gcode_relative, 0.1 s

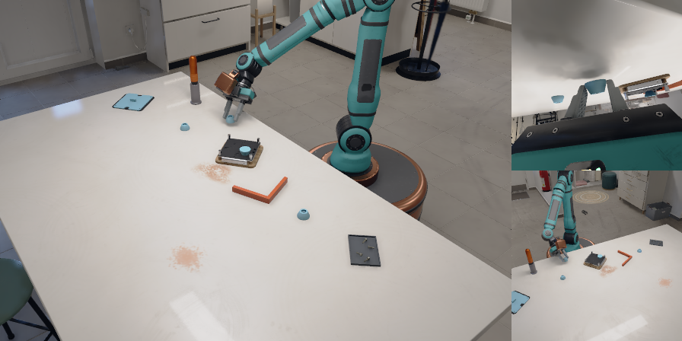R 594 -16 791, 48 54 -68, -75 66 0, 37. Base. Camera 948 1628 1691, -22 -79 -57, -96 27 0

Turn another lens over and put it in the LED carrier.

G91 G1 X0.3 Y0.6 Z1.0 A-2.8 B2.8 C0.0 S31.1
